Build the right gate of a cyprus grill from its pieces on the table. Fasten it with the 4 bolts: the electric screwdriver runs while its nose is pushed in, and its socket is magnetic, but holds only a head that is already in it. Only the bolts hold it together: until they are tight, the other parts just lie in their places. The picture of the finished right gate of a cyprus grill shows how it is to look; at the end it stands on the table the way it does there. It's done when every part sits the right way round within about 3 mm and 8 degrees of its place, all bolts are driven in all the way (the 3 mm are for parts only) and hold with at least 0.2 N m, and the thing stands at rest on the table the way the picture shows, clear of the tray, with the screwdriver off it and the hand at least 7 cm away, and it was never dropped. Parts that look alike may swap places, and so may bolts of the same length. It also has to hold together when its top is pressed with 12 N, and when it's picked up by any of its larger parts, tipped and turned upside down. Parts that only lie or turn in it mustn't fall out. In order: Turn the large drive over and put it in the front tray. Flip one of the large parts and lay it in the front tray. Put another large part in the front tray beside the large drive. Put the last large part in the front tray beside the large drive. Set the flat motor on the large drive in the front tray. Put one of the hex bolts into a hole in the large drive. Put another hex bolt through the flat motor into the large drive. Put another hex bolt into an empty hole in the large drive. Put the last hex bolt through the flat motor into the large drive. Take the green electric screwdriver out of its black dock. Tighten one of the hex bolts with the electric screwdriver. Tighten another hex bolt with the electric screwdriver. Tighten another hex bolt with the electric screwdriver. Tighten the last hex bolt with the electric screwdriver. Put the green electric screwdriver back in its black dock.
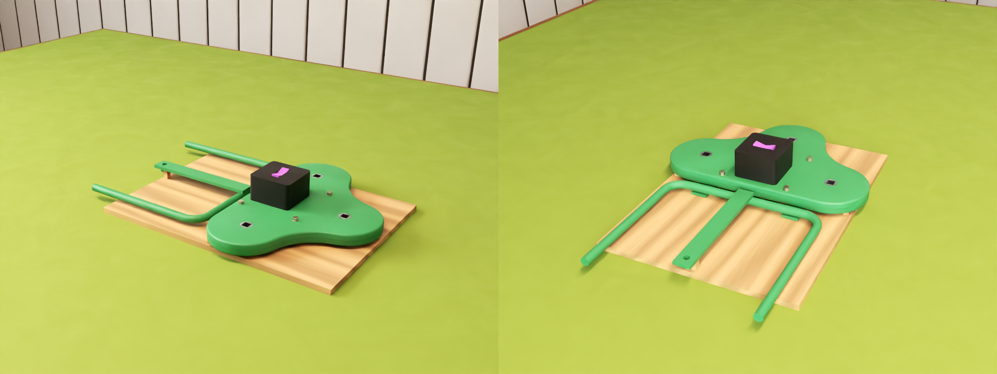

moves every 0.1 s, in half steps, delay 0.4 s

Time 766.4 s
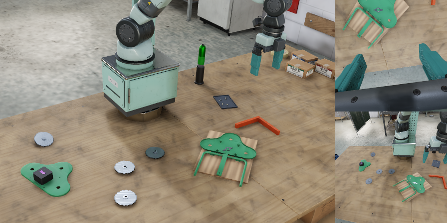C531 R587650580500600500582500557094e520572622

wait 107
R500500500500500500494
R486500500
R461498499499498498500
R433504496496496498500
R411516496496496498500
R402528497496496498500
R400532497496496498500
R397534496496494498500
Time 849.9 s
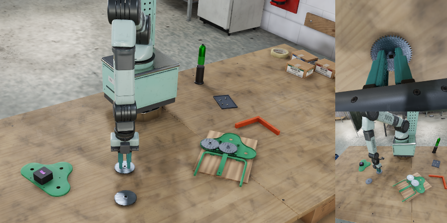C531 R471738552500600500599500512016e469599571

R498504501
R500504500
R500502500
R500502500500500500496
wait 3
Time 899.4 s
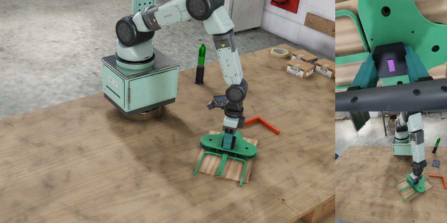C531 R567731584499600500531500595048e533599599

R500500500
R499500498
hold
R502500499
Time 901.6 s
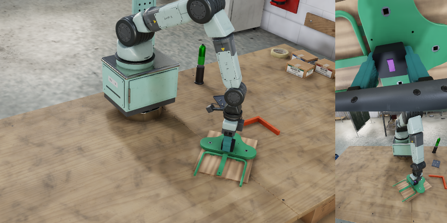C531 R566734584501600500531499595048e533602598

R498502501500502500500
hold
R500500500
hold
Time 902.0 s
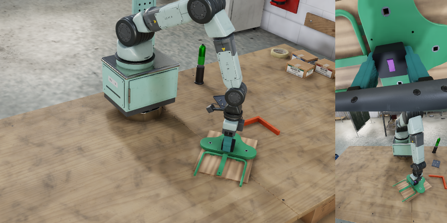C531 R566734584500600500530500595048e534602598

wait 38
R500502500500500500516
hold
hold
hold
hold
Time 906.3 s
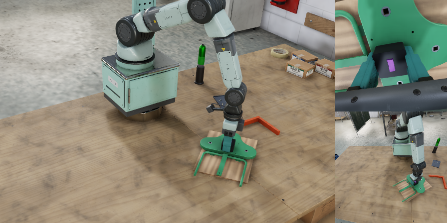C531 R566734584500600500530500595048e534602598

R500486500
R498466501
R499452510500498500500
R504448524500494500500e478458514
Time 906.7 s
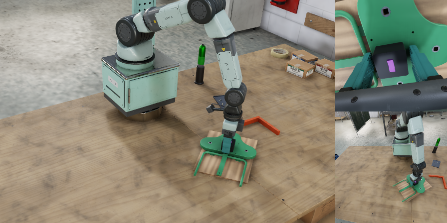C531 R566735584500600500530500595064e534602598

R506444549500486500500
R508440574500478500516
R510456594501472502500
R510476606501470502500
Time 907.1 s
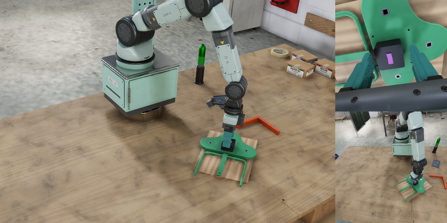C531 R566727586500600500529500596064e532597600

R509494609500472500500
R508502607500472500500
R507504608500472500500
R506502607500472500500
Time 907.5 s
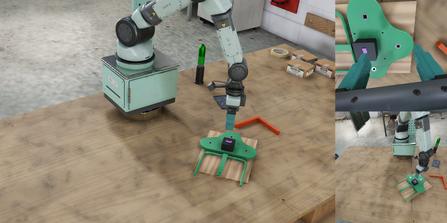C531 R568717602500600500513500599080e529587608

R506500611500472500500
R508500614502470499500
R508500610503472501500
R509502609501472502500
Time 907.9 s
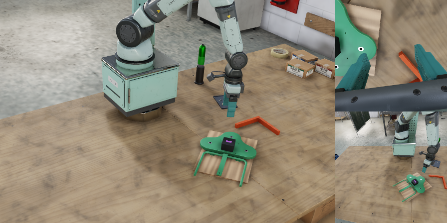C531 R570717625500600499492501600080e535584622

R511506610500472500500
R511512610500472500500
R511526603500472500500
R508542595500472500500
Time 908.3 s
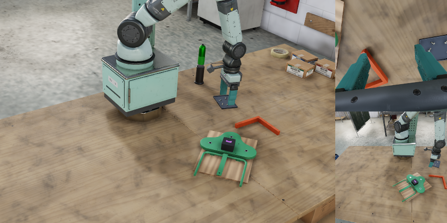C531 R571717649500600500472500596080e539584637

R504548572500478500500
R500542548502486499500
R499528524502492499500
R501512509
